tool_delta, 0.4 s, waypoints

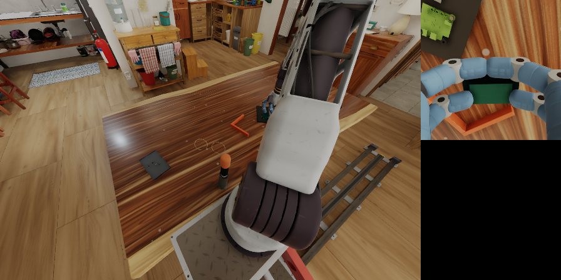R 341 527 627, -1 100 -1, 26 0 -97, 0, tips 18 -9 130, 18 3 130, -18 26 130, -18 -26 130. Base. Head -34 50. Camera 1383, 0 77 64, 100 0 0

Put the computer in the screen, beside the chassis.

R660459518501501551500t500504498i500494497m500493498r500507498 B500500500
